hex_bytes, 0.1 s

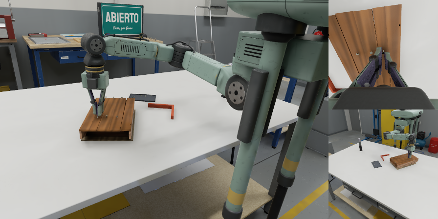R -234 365 800, 1 100 0, -100 1 3, 6. Base. Camera 460, 2 40 92, 100 -5 0

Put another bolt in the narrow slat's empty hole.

80080080D800800800F10800800800
